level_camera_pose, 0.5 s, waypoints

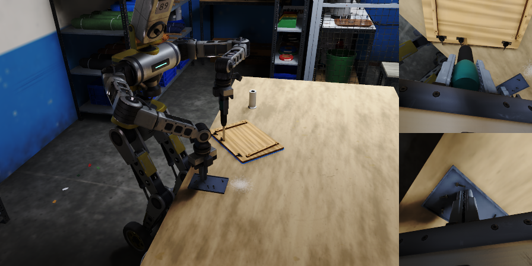R -16 873 1124, 1 100 0, 77 -1 64, 2. L 83 708 1393, 1 100 1, 33 1 -94, 36. Base. Camera 888, -2 51 86, 100 4 0
R496718531501600500577499564002 L521677598501600501533501406036 B500500500

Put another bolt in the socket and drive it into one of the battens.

R496719531501600501577499564000 L521678598501600500533500406026
